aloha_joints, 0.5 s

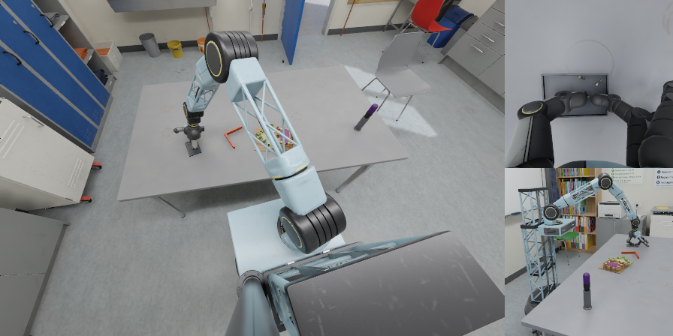R joints -13 58 15 90 8 27 8, 734 381 9, 1 31 -95, 99 10 4, 6, tips 0 -16 158, 30 125 157, 0 13 160, -30 125 157. Torso joints 510. Base. Camera 3 186 883, 47 -13 -88, -26 -96 0
[-0.230, 1.005, 0.269, 1.563, 0.143, 0.470, 0.134, 0.04, 0.000, -0.016, 0.158, 0.030, 0.125, 0.157, 0.000, 0.013, 0.160, -0.030, 0.125, 0.157, 0.510, 0.000, 0.000, 0.000]

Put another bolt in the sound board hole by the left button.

[-0.230, 1.005, 0.269, 1.563, 0.143, 0.470, 0.134, 0.00, 0.000, -0.012, 0.157, 0.030, 0.121, 0.160, 0.000, 0.007, 0.158, -0.030, 0.121, 0.160, 0.510, 0.000, 0.000, 0.000]
